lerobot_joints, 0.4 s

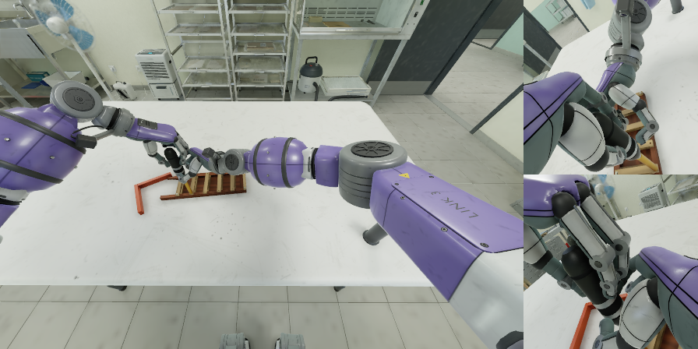R joints 96 3 -102 67 115 -4 32, 516 261 899, -32 82 -48, 93 37 0, 21, tips 18 22 107, 20 70 108, 6 45 63, -10 43 56. L joints 69 53 -31 92 91 -79 -44, 519 251 946, 1 -4 -100, -41 91 -4, 22, tips 15 -25 124, 24 -62 125, 5 -61 126, -10 -43 56. Torso joints 430. Base. Head 0 50. Camera 164 0 1308, 64 0 -77, 0 -100 0
{"right_j1.pos": 96.1, "right_j2.pos": 3.5, "right_j3.pos": -101.9, "right_j4.pos": 67.0, "right_j5.pos": 115.0, "right_j6.pos": -4.1, "right_j7.pos": 32.0, "right_grip.pos": 22, "right_thumb_x.pos": 17.6, "right_thumb_y.pos": 21.8, "right_thumb_z.pos": 107.0, "right_index_x.pos": 19.5, "right_index_y.pos": 70.2, "right_index_z.pos": 108.4, "right_middle_x.pos": 6.1, "right_middle_y.pos": 44.9, "right_middle_z.pos": 63.1, "right_ring_x.pos": -10.0, "right_ring_y.pos": 43.0, "right_ring_z.pos": 56.4, "left_j1.pos": 68.5, "left_j2.pos": 53.0, "left_j3.pos": -30.6, "left_j4.pos": 92.0, "left_j5.pos": 90.8, "left_j6.pos": -79.1, "left_j7.pos": -43.9, "left_grip.pos": 23, "left_thumb_x.pos": 14.6, "left_thumb_y.pos": -24.9, "left_thumb_z.pos": 124.2, "left_index_x.pos": 24.1, "left_index_y.pos": -62.2, "left_index_z.pos": 125.3, "left_middle_x.pos": 5.1, "left_middle_y.pos": -61.4, "left_middle_z.pos": 125.5, "left_ring_x.pos": -9.8, "left_ring_y.pos": -43.1, "left_ring_z.pos": 55.6, "t1.pos": 430.3, "forward.pos": 0.0, "left.pos": 0.0, "turn_left.pos": 0.0, "pan.pos": 0.0, "tilt.pos": 50.0}

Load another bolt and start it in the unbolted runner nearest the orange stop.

{"right_j1.pos": 95.8, "right_j2.pos": 3.8, "right_j3.pos": -101.4, "right_j4.pos": 67.1, "right_j5.pos": 114.9, "right_j6.pos": -4.5, "right_j7.pos": 31.7, "right_grip.pos": 28, "right_thumb_x.pos": 16.0, "right_thumb_y.pos": 16.4, "right_thumb_z.pos": 107.0, "right_index_x.pos": 15.8, "right_index_y.pos": 77.3, "right_index_z.pos": 108.2, "right_middle_x.pos": 6.1, "right_middle_y.pos": 43.1, "right_middle_z.pos": 73.5, "right_ring_x.pos": -10.0, "right_ring_y.pos": 41.1, "right_ring_z.pos": 65.3, "left_j1.pos": 68.5, "left_j2.pos": 53.0, "left_j3.pos": -30.6, "left_j4.pos": 92.0, "left_j5.pos": 90.8, "left_j6.pos": -79.1, "left_j7.pos": -44.0, "left_grip.pos": 7, "left_thumb_x.pos": 15.5, "left_thumb_y.pos": -47.4, "left_thumb_z.pos": 117.4, "left_index_x.pos": 22.3, "left_index_y.pos": -52.9, "left_index_z.pos": 121.9, "left_middle_x.pos": 5.2, "left_middle_y.pos": -51.6, "left_middle_z.pos": 121.4, "left_ring_x.pos": -9.8, "left_ring_y.pos": -43.1, "left_ring_z.pos": 55.7, "t1.pos": 430.3, "forward.pos": 0.0, "left.pos": 0.0, "turn_left.pos": 0.0, "pan.pos": 0.0, "tilt.pos": 50.0}
